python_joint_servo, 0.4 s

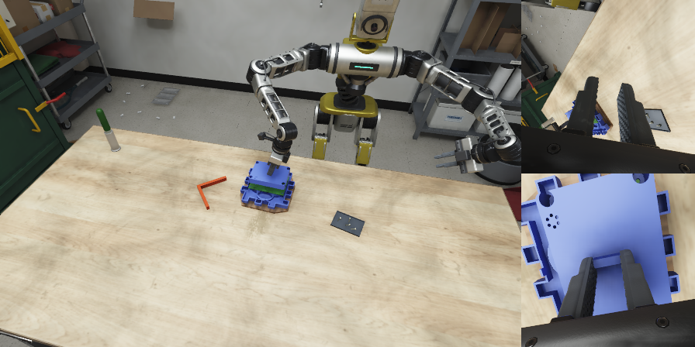R joints 97 44 -116 83 -93 80 135, 503 -327 112, -2 -25 -97, -99 11 -1, 25. L joints 86 40 -78 47 -58 114 134, 493 271 245, -41 -56 -72, 74 25 -62, 21. Torso joints 397. Base. Camera 1384 -214 983, -69 -12 -71, -17 99 0
right.servo_j([1.694, 0.771, -2.022, 1.441, -1.629, 1.392, 2.364])
right.gripper.move(0.025)
left.servo_j([1.493, 0.699, -1.359, 0.816, -1.009, 1.982, 2.332])
left.gripper.move(0.021)
torso.move(0.397)
base.move(0.000, 0.000, 0.000)

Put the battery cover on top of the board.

right.servo_j([1.679, 0.765, -2.024, 1.436, -1.635, 1.378, 2.367])
right.gripper.move(0.000)
